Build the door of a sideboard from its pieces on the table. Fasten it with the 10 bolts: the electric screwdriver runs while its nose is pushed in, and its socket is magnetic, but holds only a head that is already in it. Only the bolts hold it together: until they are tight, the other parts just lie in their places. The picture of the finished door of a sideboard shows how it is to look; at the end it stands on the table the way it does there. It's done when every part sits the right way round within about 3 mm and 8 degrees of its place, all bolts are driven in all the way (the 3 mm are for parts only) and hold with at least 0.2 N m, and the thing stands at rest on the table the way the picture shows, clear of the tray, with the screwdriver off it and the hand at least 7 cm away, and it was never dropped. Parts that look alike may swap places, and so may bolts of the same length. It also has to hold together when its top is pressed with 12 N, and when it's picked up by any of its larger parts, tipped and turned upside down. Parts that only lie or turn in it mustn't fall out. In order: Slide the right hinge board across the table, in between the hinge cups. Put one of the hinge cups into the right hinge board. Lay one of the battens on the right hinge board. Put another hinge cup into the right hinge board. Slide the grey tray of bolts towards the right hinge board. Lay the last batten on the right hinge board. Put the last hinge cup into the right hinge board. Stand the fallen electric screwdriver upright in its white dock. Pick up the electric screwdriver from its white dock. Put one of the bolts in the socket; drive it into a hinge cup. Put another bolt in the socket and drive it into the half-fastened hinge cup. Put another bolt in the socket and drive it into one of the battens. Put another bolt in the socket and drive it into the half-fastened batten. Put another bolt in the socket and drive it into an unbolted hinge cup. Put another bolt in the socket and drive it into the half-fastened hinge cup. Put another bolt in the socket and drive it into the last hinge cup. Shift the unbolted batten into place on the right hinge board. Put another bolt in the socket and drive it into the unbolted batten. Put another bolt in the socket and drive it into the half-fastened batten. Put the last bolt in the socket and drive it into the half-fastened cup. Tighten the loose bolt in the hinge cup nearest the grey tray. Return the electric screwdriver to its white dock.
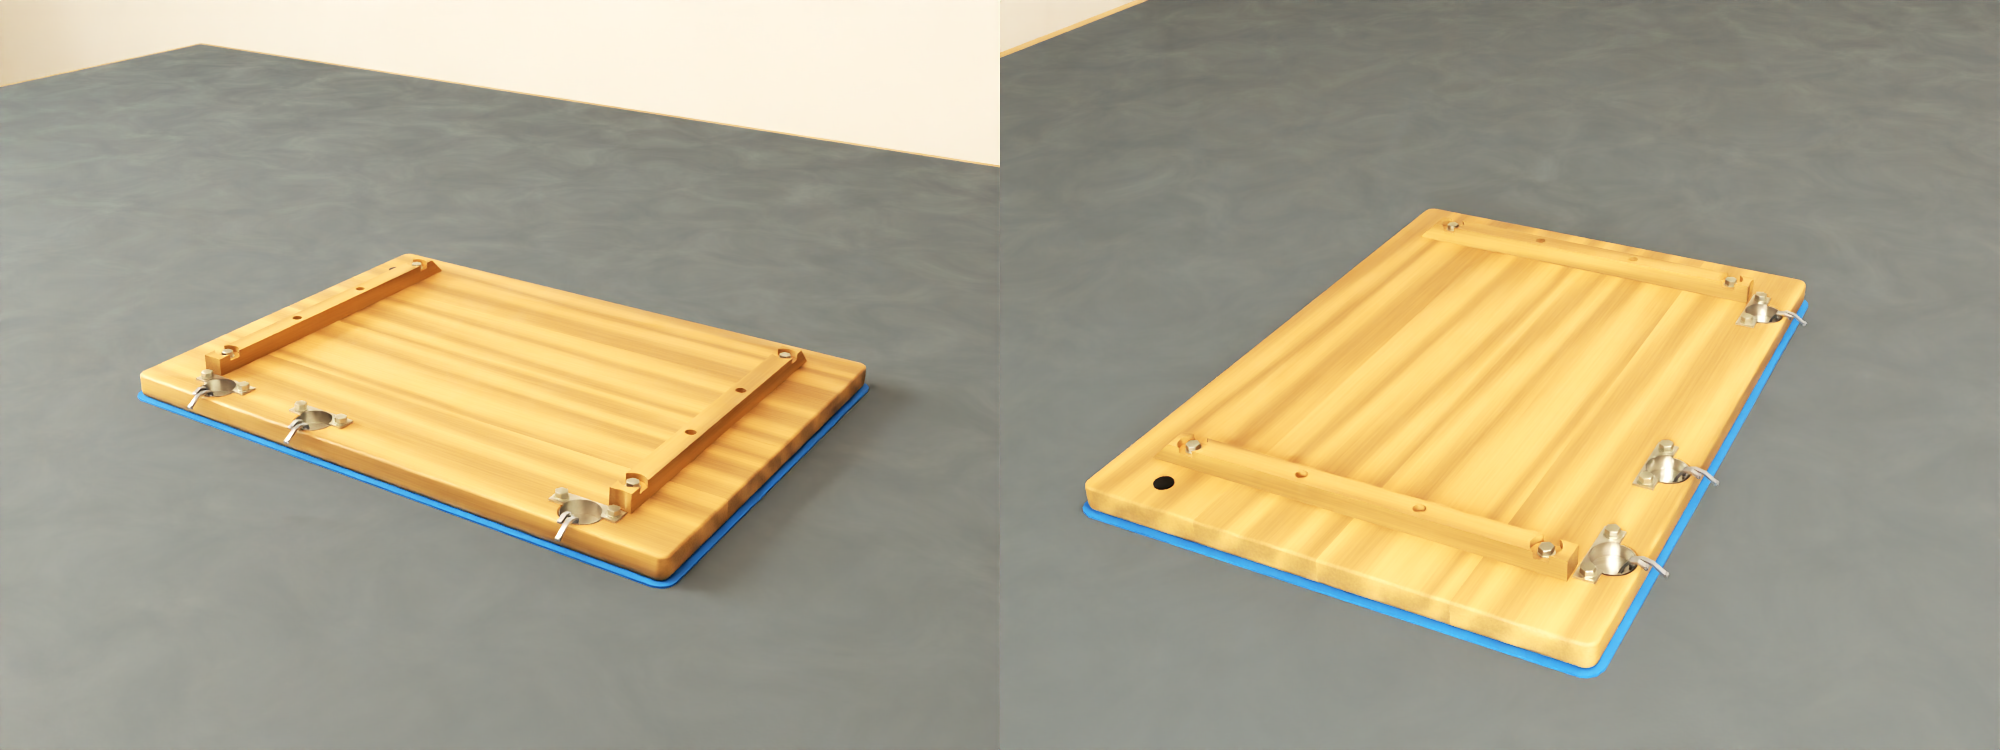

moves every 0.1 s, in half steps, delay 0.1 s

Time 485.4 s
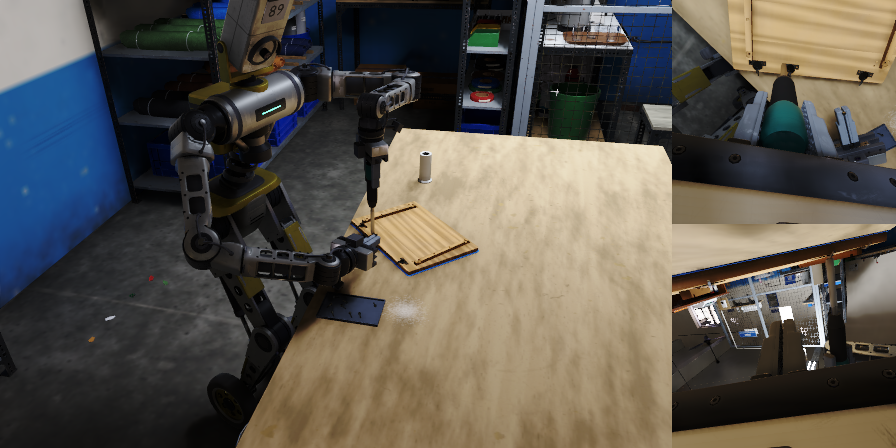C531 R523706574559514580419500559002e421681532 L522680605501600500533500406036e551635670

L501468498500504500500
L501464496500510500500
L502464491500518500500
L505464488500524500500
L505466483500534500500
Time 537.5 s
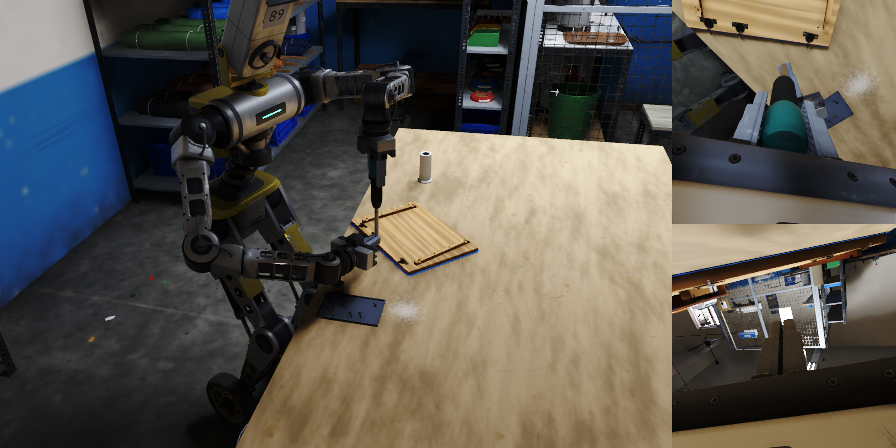C531 R523706574559514580419500559002e421682530 L523665574500600499536499407036e542623643

Le491606471
hold
hold
hold
hold
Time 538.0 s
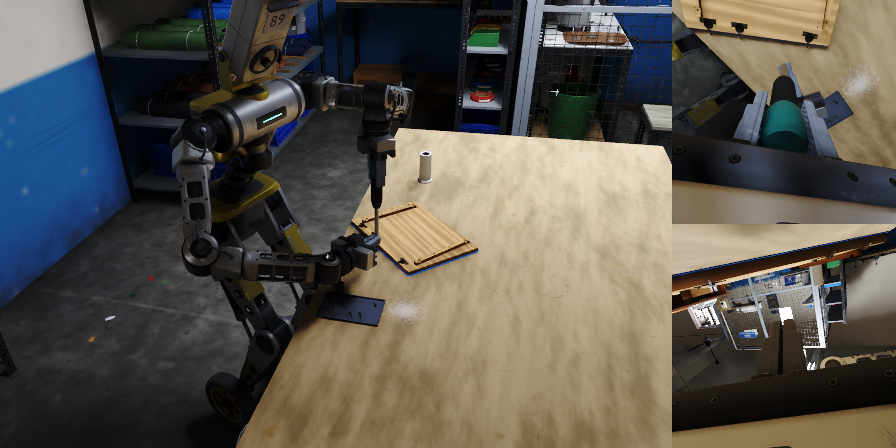C531 R523706574559514580419500559002e420683529 L523665574500600499536499407036e541636639

hold
hold
hold
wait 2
R500498500501500498514
R500498500501500498508
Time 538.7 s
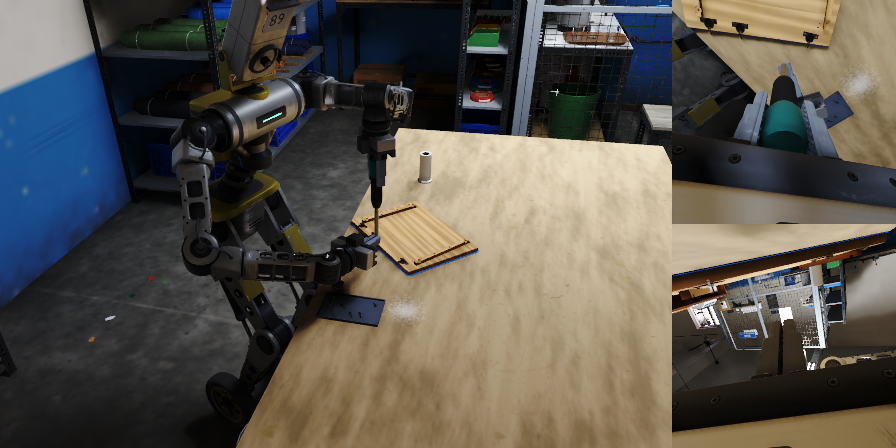C531 R523706574559514580419500559004e420683529 L523665574500600500536500407036e541636639

hold
hold
R500502500500500500497
L500498500
R500502500499500502495
